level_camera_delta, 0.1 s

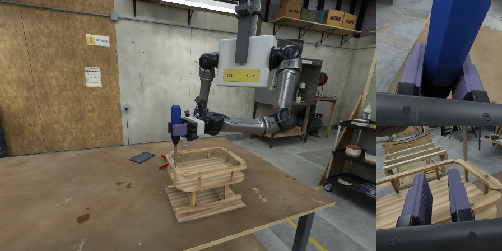R 17 257 827, 0 -17 -99, -100 0 0, 22. L -48 170 602, -87 1 -49, -49 0 87, 32. Base. Camera 519, 1 25 97, 100 -3 0

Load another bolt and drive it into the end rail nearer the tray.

R500500500 L500503501500500500488 B500500500
